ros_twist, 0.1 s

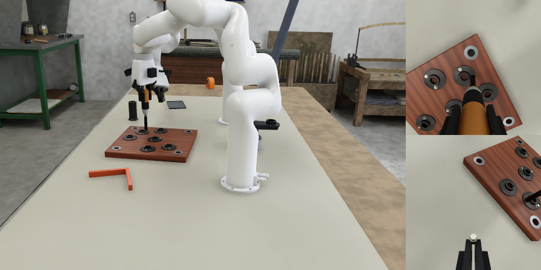R 403 -314 124, -29 57 -77, 70 68 24, 3. L 439 -92 187, 0 -2 -100, -57 -82 1, 31. Camera 164 1414 565, 2 -94 -34, -100 -3 2

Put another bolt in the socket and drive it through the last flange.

right_twist: {linear: {x: 0.007, y: 0.168, z: 0.023}, angular: {x: 0.21, y: 0.48, z: -0.49}}
right_gripper: {position: 0.000}
left_twist: {linear: {x: -0.001, y: 0.003, z: -0.005}, angular: {x: 0.00, y: 0.00, z: 0.00}}
left_gripper: {position: 0.020}
